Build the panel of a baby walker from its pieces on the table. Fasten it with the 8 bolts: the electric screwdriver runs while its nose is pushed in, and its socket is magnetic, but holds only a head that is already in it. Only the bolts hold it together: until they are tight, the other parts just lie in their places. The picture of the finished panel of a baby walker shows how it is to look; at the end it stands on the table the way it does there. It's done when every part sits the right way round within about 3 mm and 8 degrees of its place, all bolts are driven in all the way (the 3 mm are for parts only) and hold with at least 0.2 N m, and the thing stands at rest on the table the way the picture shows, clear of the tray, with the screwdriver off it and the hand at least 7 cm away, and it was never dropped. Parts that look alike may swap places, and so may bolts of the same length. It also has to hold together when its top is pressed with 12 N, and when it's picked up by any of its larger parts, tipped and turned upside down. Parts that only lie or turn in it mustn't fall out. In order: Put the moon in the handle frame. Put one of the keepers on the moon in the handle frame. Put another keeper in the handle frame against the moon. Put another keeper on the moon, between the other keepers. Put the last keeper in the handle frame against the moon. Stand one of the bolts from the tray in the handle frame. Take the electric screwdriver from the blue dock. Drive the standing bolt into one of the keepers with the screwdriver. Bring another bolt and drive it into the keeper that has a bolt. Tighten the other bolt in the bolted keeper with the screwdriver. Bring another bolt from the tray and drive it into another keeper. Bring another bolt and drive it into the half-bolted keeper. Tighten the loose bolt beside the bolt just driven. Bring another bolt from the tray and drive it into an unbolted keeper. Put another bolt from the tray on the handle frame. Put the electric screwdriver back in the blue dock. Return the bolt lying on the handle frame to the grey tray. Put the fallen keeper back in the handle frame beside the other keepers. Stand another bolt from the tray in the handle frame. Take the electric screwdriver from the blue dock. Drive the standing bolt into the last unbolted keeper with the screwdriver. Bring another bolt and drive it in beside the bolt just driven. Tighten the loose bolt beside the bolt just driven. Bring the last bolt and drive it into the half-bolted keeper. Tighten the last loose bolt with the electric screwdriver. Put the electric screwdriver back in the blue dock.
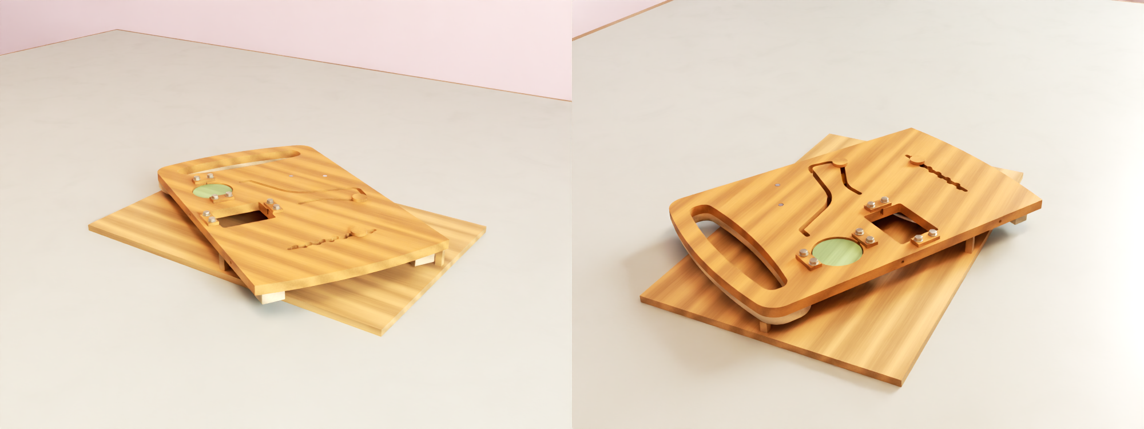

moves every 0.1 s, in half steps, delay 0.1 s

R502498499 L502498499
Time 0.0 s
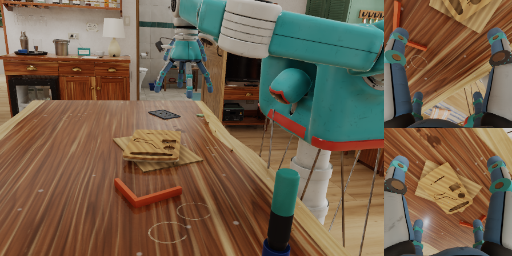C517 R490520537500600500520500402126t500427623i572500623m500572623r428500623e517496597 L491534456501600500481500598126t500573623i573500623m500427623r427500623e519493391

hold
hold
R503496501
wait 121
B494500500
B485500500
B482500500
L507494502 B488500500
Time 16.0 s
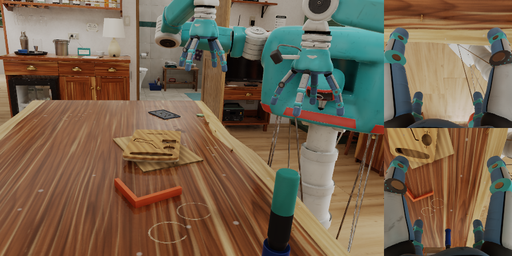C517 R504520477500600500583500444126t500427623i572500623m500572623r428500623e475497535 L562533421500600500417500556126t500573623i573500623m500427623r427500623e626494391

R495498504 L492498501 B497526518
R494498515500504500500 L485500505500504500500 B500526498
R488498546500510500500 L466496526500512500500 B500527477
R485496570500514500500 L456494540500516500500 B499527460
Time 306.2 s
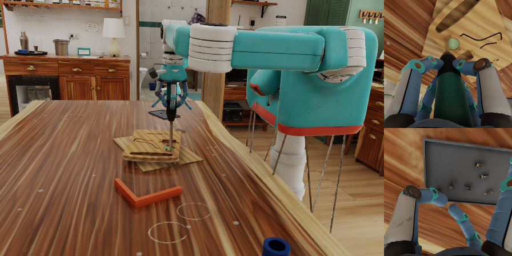C517 R475589618500600500499500600007t500490611i596500609m500510611r408500612e538508642 L482551483499600505401500486020t500517622i517500622m500483622r482500622e505504412

Lt501476485i467497476m504536471r538498463
Lt501476485i467497476m504536471r538498463
L501498497t501476485i467497476m504536471r538498463
L502498493t501476485i466497475m504536471r538498463
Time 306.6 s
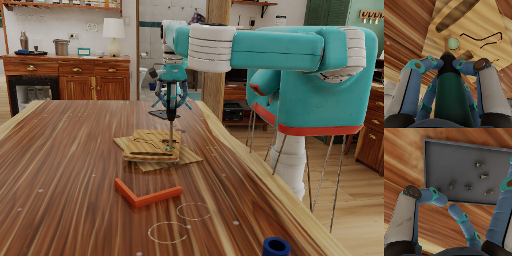C517 R475589618500600500499500600007t500490611i596500609m500510611r408500612e538508642 L482551483500600504401500486020t500517622i517500622m500483622r483500622e505503413

L501498491t501476486i466497475m504536471r538498463
L501498491t501476485i465497473m504536471r538498463
Lt501476485i464497472m504536471r538498463
L502498499t501476485i464497472m504536471r538498463
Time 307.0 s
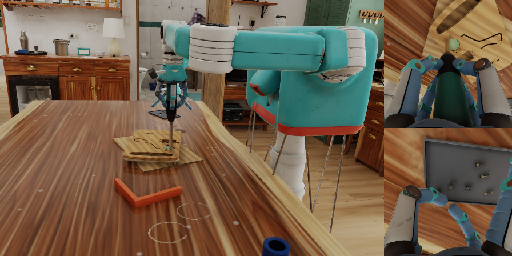C517 R475589618500600500499500600007t500490611i596500609m500510611r408500612e538508642 L482551482500600505401500486020t500517622i517500622m500483622r482500622e505504411

L501498504t501476485i464497472m504536471r538498463
L502498506t501476485i465497473m504536471r538498463
Lt501476485i466497474m504536471r538498463
Lt501476485i466497474m504536471r538498463
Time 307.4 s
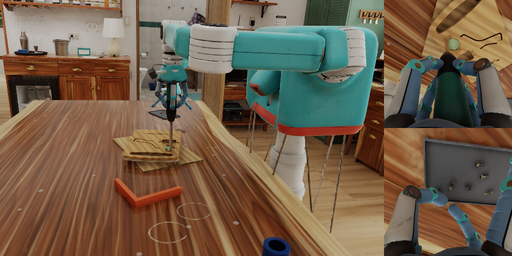C517 R475589618500600500499500600007t500490611i596500609m500510611r408500612e538508642 L482551482500600505401500486020t500517622i517500622m500483622r482500622e505504412

Lt501476485i465497474m504536471r538498463
Lt501476485i465497473m504536471r538498463
Lt501476485i465497473m504536471r538498463
Lt501476485i465497474m505536471r538498463
Lt501476485i465497474m505536471r538498463
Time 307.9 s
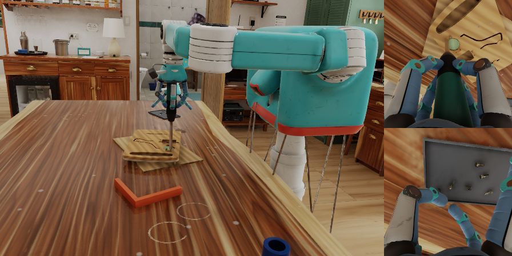C517 R475589618500600500499500600007t500490611i596500609m500510611r408500612e538508642 L482551482500600505401500486020t500517622i517500622m500483622r482500622e505504412

L503500501t501476485i465497474m505536471r538498463
L503502501t501476485i465497474m505536471r538498463
L501504502t501476485i465497474m505536471r538498463
Lt501476485i466497474m505536471r538498463
Lt501476485i466497475m505536471r538498463
L503502501t501476485i466497474m505536471r538498463
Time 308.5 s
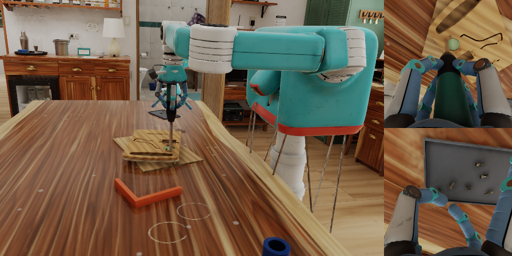C517 R475589618500600500499500600007t500490611i596500609m500510611r408500612e538508642 L482551483499600505401500486020t500517622i517500622m500483622r482500622e505504412

L503504501t501476485i465497474m505536471r538498463
Lt501476485i466497474m505536471r538498463
Lt501476485i466497475m505536471r538498463
Lt501476485i466497475m505537471r538498463
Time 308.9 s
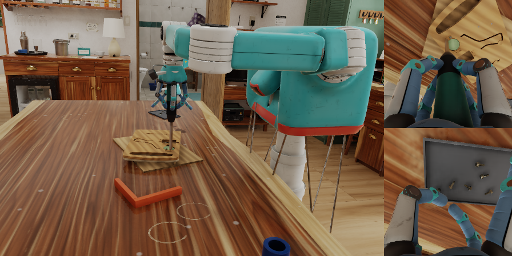C517 R475589618500600500499500600007t500490611i596500609m500510611r408500612e538508642 L482552483499600505401500486020t500517622i517500622m500483622r482500622e505504412

L502504499t501476485i466497474m505537471r538498463
Lt501476485i466497474m505537471r538498463
Lt501476485i466497474m505537471r538498463
Lt501476485i465497474m505537471r538498463
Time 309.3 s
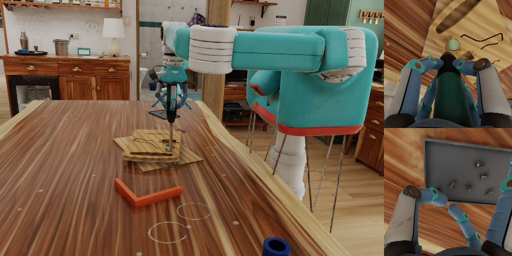C517 R475589618500600500499500600007t500490611i596500609m500510611r408500612e538508642 L482552483499600505401500486020t500517622i517500622m500483622r482500622e505504412

L501504502t501476485i466497474m505537471r538498463
Lt501476485i466497474m505537471r538498463
Lt501476485i466497475m505537471r538498463
Lt501476485i466497475m505537471r538498463
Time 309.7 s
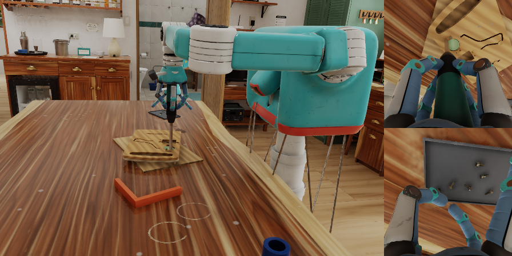C517 R476589618500600500499500600007t500490611i596500609m500510611r408500612e538508642 L482552483499600505401500486020t500517622i517500622m500483622r482500622e505504412

L502504499t501476485i466497475m505537471r538498463
Lt501476485i466497474m505537471r538498463
Lt501476485i466497474m505537471r538498463
Lt501476485i466497474m505537471r538498463
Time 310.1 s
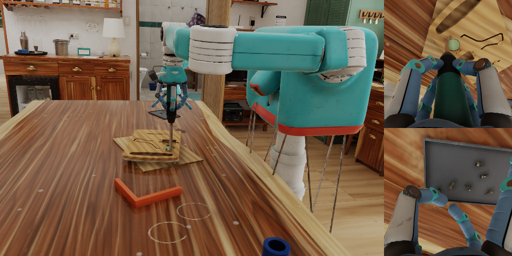C517 R475589618500600500499500600007t500490611i596500609m500510611r408500612e538508642 L482552483499600505401500486020t500517622i517500622m500483622r482500622e505504412

Lt501476485i466497474m505537471r538498463
L501504502t501476486i466497475m505537471r538498464
Lt501476486i466497475m505537471r538498464
L502504499t501476485i466497475m505537471r538498463
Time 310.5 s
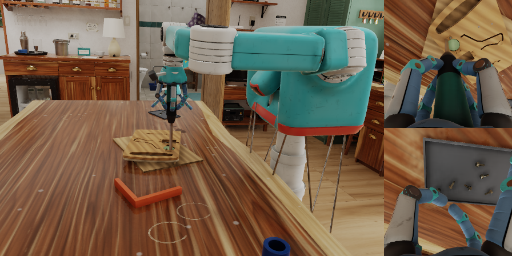C517 R475589618500600500499500600007t500490611i596500609m500510611r408500612e538508642 L482553483499600505401500486020t500517622i517500622m500483622r482500622e505504412

L502504499t501476485i466497475m505537471r538498464
Lt501476485i466497474m505537471r538498463
Lt501476485i466497474m505537471r538498464
Lt501476485i466497474m505537471r538498463
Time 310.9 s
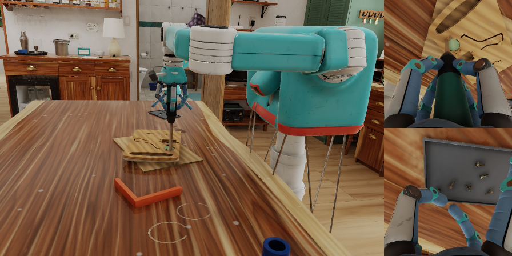C517 R476589618500600500499500600007t500490611i596500609m500510611r408500612e538508642 L482553483499600505401500486020t500517622i517500622m500483622r482500622e505505412

Lt501476485i466497475m505537471r538498464
L502504499t501477485i466497475m505536471r538498463
Lt501477485i465497474m505537471r538498464
Lt501477485i465497474m505537471r538498464
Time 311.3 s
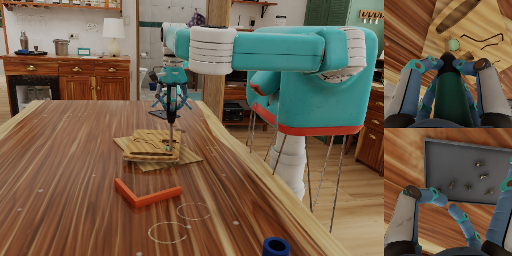C517 R475589618500600500499500600007t500490611i596500609m500510611r408500612e538508642 L482553483499600505401500486020t500517622i517500622m500483622r482500622e505505412

Lt501477486i466497475m505537471r538498464
Lt501477486i466497475m505537471r538498464
Lt501477486i466497475m505537471r538497464
Lt501477486i465497474m505537471r538497464
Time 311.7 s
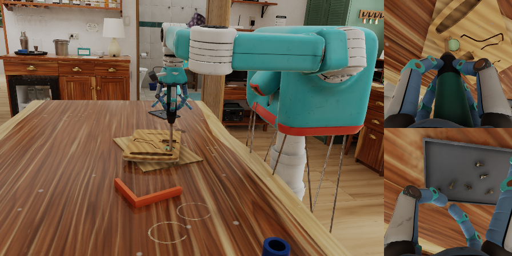C517 R476589618500600500499500600007t500490611i596500609m500510611r408500612e538508642 L482553483499600505401500486020t500517622i517500622m500483622r482500622e505505412

Lt501477486i465497474m505537471r538497464e499492498
Lt501477486i466497475m505537471r538497464
L502500499500498500500t501477486i466497475m505537471r538497464
L502492499500494500500t501477486i466497475m505537471r538497464
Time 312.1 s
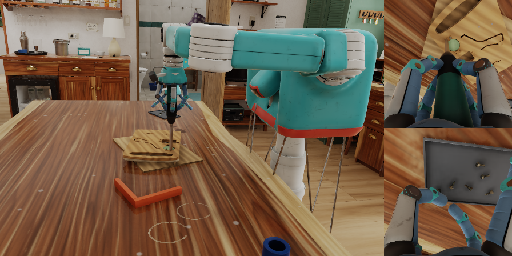C517 R475589618500600500499500600007t500490611i596500609m500510611r408500612e538509643 L482553483499600505401500486020t500517622i517500622m500483622r482500622e505503412

L502492499500494500500t501477485i465497473m505537470r538497464
L500492500500496500500t501477486i464497473m505537471r538497464
L500492500500496500500t501477486i465497473m505537471r538497464
L503490501t501477485i464497472m505537470r538497464
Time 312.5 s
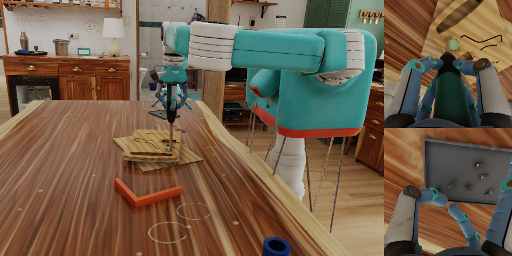C517 R475589618500600500499500600007t500490611i596500609m500510611r408500612e538509643 L482552483499600505402500483020t500517622i517500622m500483622r482500622e505503412

L503490501t501477486i464497472m505537471r538497465
Lt501477486i464497472m505537471r538497464
L502488499t501477485i464497472m505537470r538497464
Lt501477485i465497473m506537470r538497464
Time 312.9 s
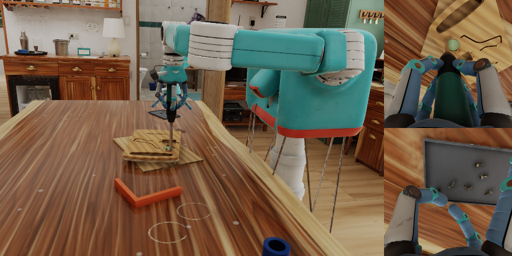C517 R475589618500600500499500600007t500490611i596500609m500510611r408500612e538509643 L482551483499600505402500481020t500517622i517500622m500483622r482500622e505502412

Lt501477486i465497473m506537471r538497464
Lt501477486i464497473m506537471r538497465
Lt501477485i464497472m506537470r538497464
L503494501t501477485i464497472m506537470r538497464
Lt501477486i465497473m506537471r538497465
Lt501477486i465497473m506537471r538497465
Lt501477486i464497473m506537471r538497465
Lt501477486i464497472m506537471r538497465
L498490501500506500500t501477485i464497472m506537470r537497464
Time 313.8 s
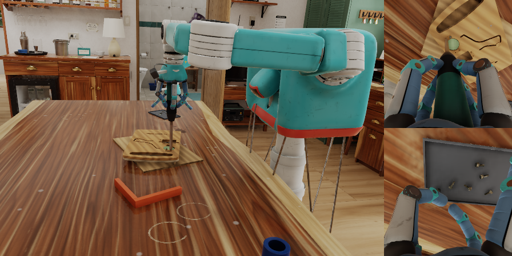C517 R475589618500600500499500600007t500490611i596500609m500510611r408500612e538509643 L482551483499600505402500481020t500517622i517500622m500483622r482500622e505502412

L496486499500510500500t501477486i464497473m506537471r537497465
L489488499t501477486i465497473m506537471r537497465
L483494499t501477486i464497473m506537471r537497465
L487498500t502477486i464497472m506537471r537497465
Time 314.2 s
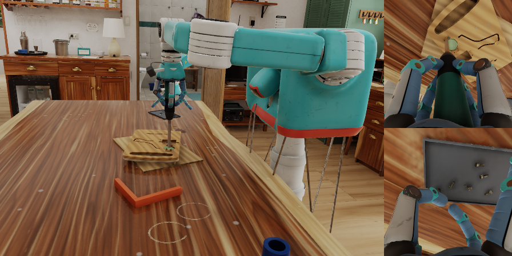C517 R475589618500600500499500600007t500490611i596500609m500510611r408500612e538509643 L480550483499600505401500486020t500517622i517500622m500483622r482500622e505501412

L496500499t502477486i464497472m506537471r537497465
Lt502477486i464497473m506537471r537497465
L503496501t502477486i465497473m506537471r537497465
Lt502477486i464497473m506537471r537497465
Lt502477486i464497472m506537471r537497465
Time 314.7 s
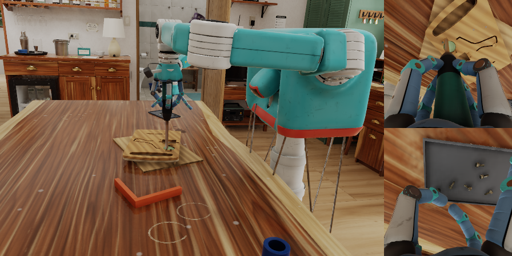C517 R475589618500600500499500600007t500490611i596500609m500510611r408500612e538509643 L478551483499600505401500486020t500517622i517500622m500483622r482500622e505502413

Lt502477486i464497472m506537471r537497465
Lt502477486i464497473m506537471r537497465
L502496499t502477486i465497473m506537471r537497465
L502502499t502477486i464497473m506537471r537497465
L502506499t502477486i464497472m506537471r537497465
L502506499t502477485i465497473m506537470r537497465
L502508499t502477486i465496474m506537471r537497465
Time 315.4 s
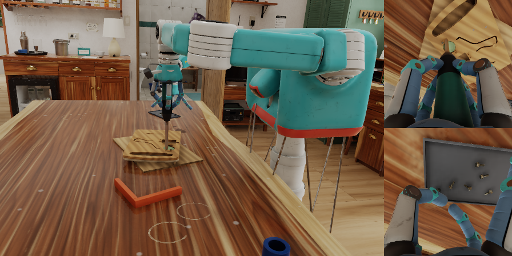C517 R475589618500600500499500600007t500490611i596500609m500510611r408500612e538509643 L478551483499600505401500486020t500517622i517500622m500483622r482500622e505502413

Lt502477486i465496474m506537471r537497465
Lt502477486i465496474m506537471r537497466
Lt502477485i465497473m506537470r537497465
L503504501t502477485i465497473m506537470r537497465
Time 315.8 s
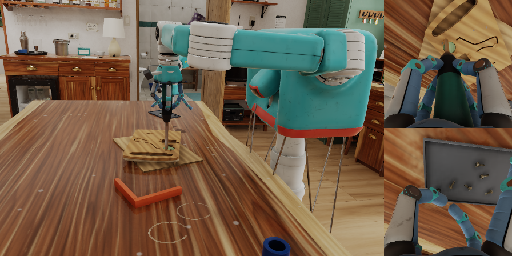C517 R475589618500600500499500600007t500490611i596500609m500510611r408500612e538509643 L478552483499600505401500486020t500517622i517500622m500483622r482500622e505503413

Lt502477485i465496473m506537470r537497465
L502506499t502477485i466496474m506537470r537497465
Lt502477486i466496475m506537471r537497466
Lt502477486i465496474m506537471r537497466
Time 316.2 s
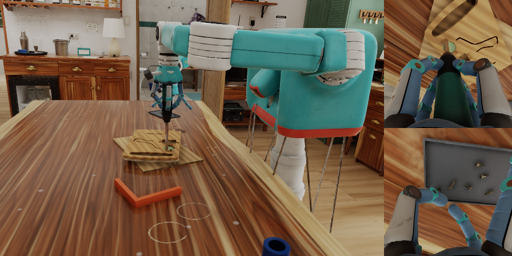C517 R475589618500600500499500600007t500490611i596500609m500510611r408500612e538509643 L478552483499600505401500486020t500517622i517500622m500483622r482500622e505503413

Lt502477485i465496473m506537470r537497465
Lt502477486i465496474m506537471r537497466
L502506499t502477486i465496474m506537471r537497466
Lt502477486i465496474m506537471r537497466
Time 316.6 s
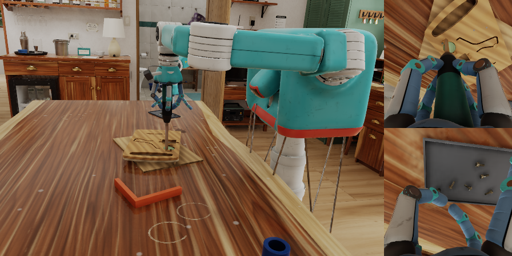C517 R475589618500600500499500600007t500490611i596500609m500510611r408500612e538509643 L478552483499600505401500486020t500517622i517500622m500483622r482500622e505503413

Lt502477486i465496474m506537471r537497466
Lt502477486i465496474m506537471r537497466
L502506499t502477486i465496474m506537471r537497466
Lt502477486i465496474m506537471r537497466
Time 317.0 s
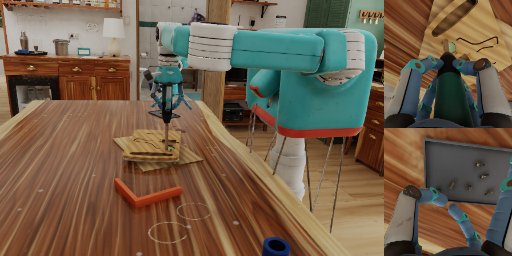C517 R475589618500600500499500600007t500490611i596500609m500510611r408500612e538509643 L478553483499600505401500486020t500517622i517500622m500483622r482500622e505503413

Lt502477486i465496474m506537471r537497466
Lt502477486i465496474m506537471r537497466
Lt502477486i465496474m506537471r537497466
Lt502477486i465496474m506537471r537497466
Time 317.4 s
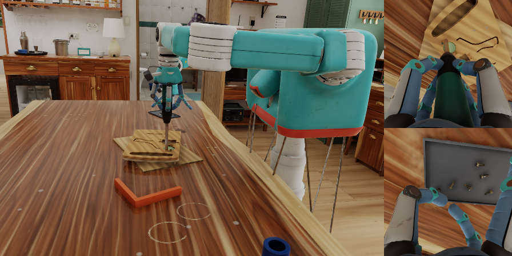C517 R475589618500600500499500600007t500490611i596500609m500510611r408500612e538509643 L478553483499600505401500486020t500517622i517500622m500483622r482500622e505503413

L502506499t502477486i466496475m507536472r537497466
Lt502477486i465496474m506537471r537497466
Lt502477486i465496474m506537471r537497466
Lt502477486i465496474m506537471r537497466
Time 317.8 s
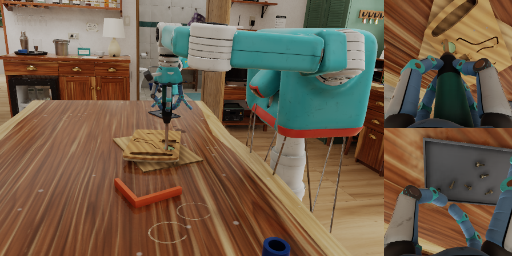C517 R476589618500600500499500600007t500490611i596500609m500510611r408500612e538509643 L478553483499600505401500485020t500517622i517500622m500483622r482500622e505503413

Lt502477486i465496474m507537471r537497466
L502504499t502477486i465496474m507537471r537497466
L502500499500498500500t502477486i465496474m507537471r537497466
L502494499500496500500t502477486i465496474m507537471r537497466
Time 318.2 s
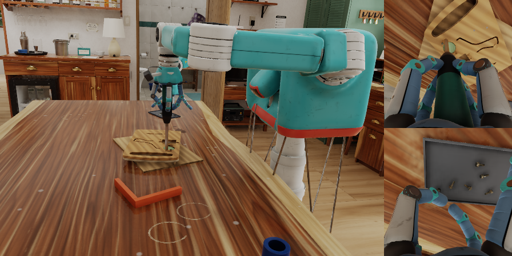C517 R476589618500600500499500600007t500490611i596500609m500510611r408500612e538509643 L478553483499600505401500486020t500517622i517500622m500483622r482500622e505503413

L502492499500496500500t502477486i465496474m507537471r537497466
L502492499500494500500t502477486i465496473m507537471r537497466
L502492499t502477486i464496472m507537470r537497466
L503490501t502477485i464496471m507537470r537497466
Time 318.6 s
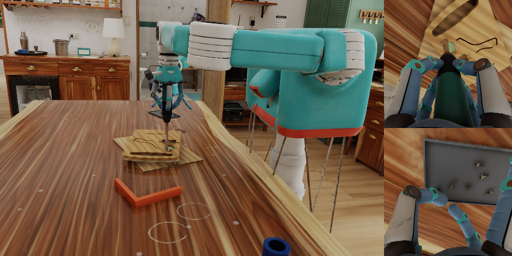C517 R475589618500600500499500600007t500490611i596500609m500510611r408500612e538509643 L478552482499600505402500482020t500517622i517500622m500483622r482500622e505503413

L503488501t502477485i464496472m507537470r537497466
Lt502477485i465496472m507537470r537497466
L502490499t502477485i465496473m507537470r537497466
L502492499t502477486i465496473m507537470r537497466
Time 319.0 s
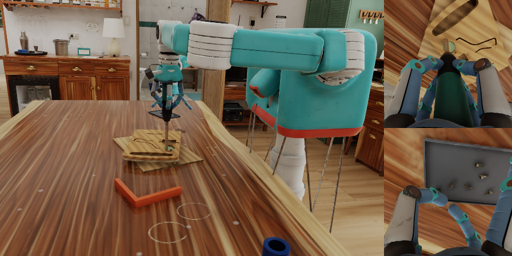C517 R475589618500600500499500600007t500490611i596500609m500510611r408500612e538509643 L478551483499600505402500482020t500517622i517500622m500483622r482500622e505502413

Lt502477485i464496472m507537470r537497466
Lt502477485i464496472m507537470r537497466
Lt502477486i465496473m507537471r537497467
Lt502477485i465496473m507537470r537497466
Lt502477485i464496472m507537470r537497466
Lt502477485i464496472m507537470r537497466
Lt502477486i465496473m507537471r537497467
Lt502477485i465496473m507537470r537497466
Lt502477486i464496473m507537471r537497467
Lt502477485i464496472m507537470r537497466
Lt502477486i464496473m507537471r537497467
Lt502477486i465496473m507537471r537497467
Lt502477486i465496473m507537471r537497467
Lt502477485i464496472m507537470r537497466
Lt502477485i464496472m507537470r536497466
Lt502477486i465496473m507537471r536497467
Lt502477486i465496473m507537471r536497467
Lt502477486i464496473m507537471r536497467
Lt502477486i464496472m507537471r536497467
Lt502477485i464496472m507537470r536497467
Lt502477486i464496473m507537471r536497467
Lt502477486i465496473m507537471r536497467
Lt502477486i464496473m507537471r536497467
Lt502477485i464496472m507537470r536497467
Lt502477485i464496472m507537470r536497467
Lt502477486i464496473m507537471r536497467
Lt502477486i465496473m507537471r536497467
Lt502477485i464496472m507537470r536497467
Lt502477485i464496472m507537470r536497467
Lt502477485i464496472m507537470r536497467
Lt502477486i465496473m507537470r536497467
Lt502477486i465496473m507537470r536497467
Lt502477485i464496472m507537470r536497467
Lt502477485i464496472m507537470r536497467
Lt502477485i464496472m507537470r536497467
Lt502477486i465496473m507537471r536497468
Lt502477486i465496473m507537471r536497468
Lt502477485i464496472m507537470r536497467
Lt502477485i464496472m507537470r536497467
Lt502477485i464496472m507537470r536497467
Lt502477486i465496473m507537471r536497468
Lt502477486i465496473m507537471r536497468
Lt502477485i464496472m507537470r536497467
Lt502477486i464496472m507537471r536497468
Lt502477485i464496472m507537470r536497467
Lt502477486i465496473m507537471r536497468
Lt502477486i465496473m507537471r536497468
Lt502477485i464496472m508537470r536497467
Lt502477486i464496472m508537471r536497468
Lt502477486i464496473m508537471r536497468
Lt502477486i465496473m508537471r536497468
Lt502477486i464496473m508537471r536497468
Lt502477485i464496472m508537470r536497467
Lt502477485i464496472m508537470r536497467
Lt502477486i465496473m508537471r536497468
Lt502477486i465496473m508537471r536497468
Lt502477486i464496473m508537471r536497468
Lt502477486i464496472m508537471r536497468
R497502499 Lt502477485i464496472m508537470r536497468
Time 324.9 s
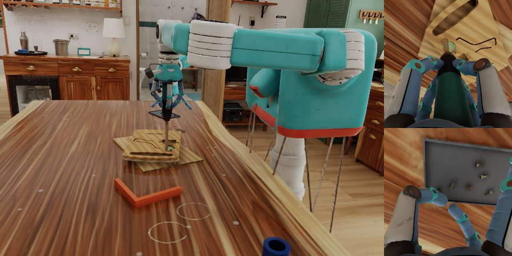C517 R475589618500600500499500600007t500490611i596500609m500510611r408500612e538509643 L478551483499600505402500482020t500517622i517500622m500483622r482500622e505502413

R493510498 Lt502477486i464496473m508537471r536497468
R489518497500498500500 Lt502477486i465496473m508537471r536497468
R485526494 Lt502477486i464496473m508537471r536497468
R490524495 Lt502477485i464496472m508537470r536497468
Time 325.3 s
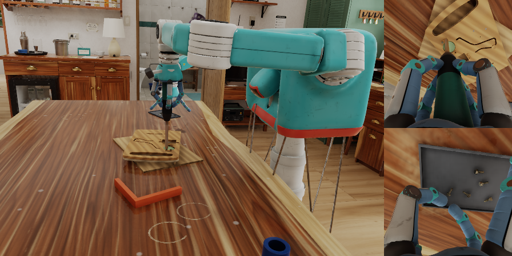C517 R473594618500600500498500600007t500490611i596500609m500510611r408500612e535513641 L478551483499600505402500482020t500517622i517500622m500483622r482500622e505502413

R495518497 Lt502477485i464496472m508537470r536497468
R500512500 Lt502477486i464496473m508537471r536497468
R503508501 Lt502477486i465496473m508537471r536497468
R503504501 Lt502477486i464496473m508537471r536497468
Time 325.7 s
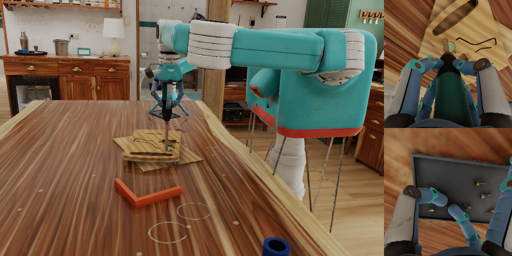C517 R472598617500600500498500600007t500490611i596500609m500510611r408500612e534516641 L478551483499600505402500482020t500517622i517500622m500483622r482500622e505502413

R501502502 Lt502477485i464496472m508537470r536497468
Lt502477485i464496472m508537470r536497468
Rm500501501 Lt502477485i465496472m508537470r536497468
Rt500499501 Lt502477486i465496473m508537471r536497468
Rt500499502 Lt502477485i464496472m508537470r536497468
Lt502477485i464496472m508537470r536497468
Rm500502502 Lt502477485i464496472m508537470r536497468
Rt500502501m500498501 Lt502477485i465496473m508537470r536497468
Rt500504501m500496501 Lt502477485i465496473m508537470r536497468
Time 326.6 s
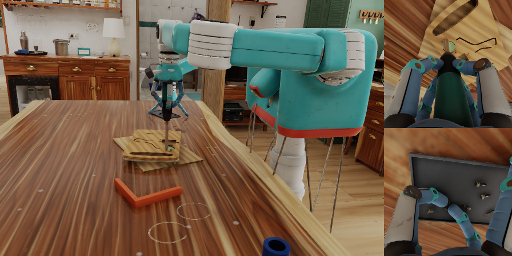C517 R472598617500600500498500600006t500490610i596500609m500510610r408500612e534516641 L478551482499600505402500482020t500517622i517500622m500483622r482500622e505502413

Rt500504501 Lt502477485i464496472m508537470r536497468
Rt500504501m500496501 Lt502477485i464496472m508537470r536497468
Rt500499500m500499500 Lt502477486i464496473m508537471r536497469
Rt500501498i498500502m500497497r497500497 Lt502477486i465496473m508537471r536497469
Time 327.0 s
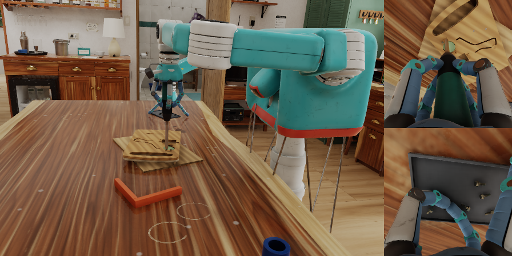C517 R472598617500600500498500600000t500495611i596500609m500506611r408500612e534516641 L478551482499600505402500482020t500517622i517500622m500483622r482500622e505502413

Rt500502497i495500504m500495496r500500499 Lt502477485i464496472m508537470r536497468
Rt500503498i495500504m500496497r502500502 Lt502477485i464496472m508537470r536497468
Rt500503499i495500504r503500502 Lt502477485i464496472m508537470r536497468
R502498499t500502499i495500504m500497498 Lt502477486i465496473m508537471r536497469
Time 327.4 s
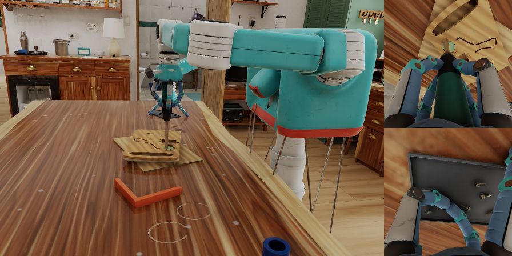C517 R472598618500600501498499600000t500494610i592500612m500506610r410500614e534516641 L478551483499600505402500482020t500517622i517500622m500483622r482500622e505502413

R502492499t500502500i495500504m500498499 Lt502477486i465496473m508537471r536497469
R504484499t500501500i496500503r503500502 Lt502477485i464496472m508537470r536497468
R502476499i499500500m500499500r503500502 Lt502477485i464496472m508537470r536497468
R500474500i502500498r501500501 Lt502477486i464496473m508537471r536497469
